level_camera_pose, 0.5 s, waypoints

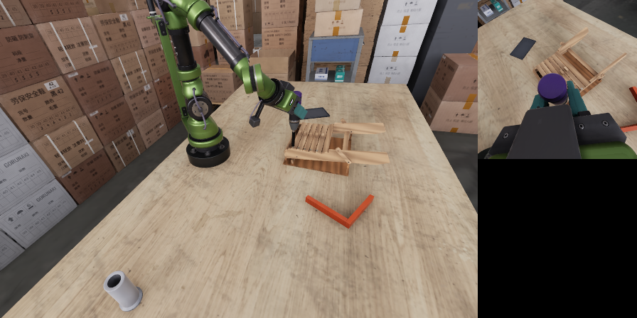R 148 305 629, 60 65 47, 61 0 -79, 38. Camera 504, -6 60 80, 100 10 0
R537576407560565547561500421038

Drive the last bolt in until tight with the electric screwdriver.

R537578408559566546561501421000
